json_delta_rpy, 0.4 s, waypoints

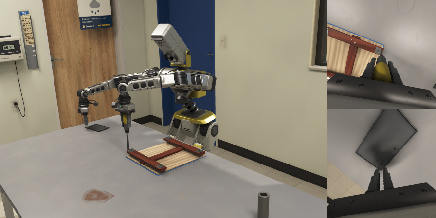R 438 -533 800, 0 0 -100, 56 83 0, 11. L 557 59 943, 0 -1 -100, 0 -100 1, 34. Base. Camera 1623 1410 1529, -68 -68 -29, -70 72 -5

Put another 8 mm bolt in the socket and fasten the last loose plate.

{"right": {"position": {"x": 0.1, "y": 0.1, "z": -0.1}}, "left": {"position": {"x": 1.0, "y": 0.1, "z": -4.7}, "rotation": {"roll": 0.2, "pitch": -0.2, "yaw": -0.2}, "grip": 0.00}, "base": {"forward": 0.3, "left": 0.0, "turn_left": 0.0}}
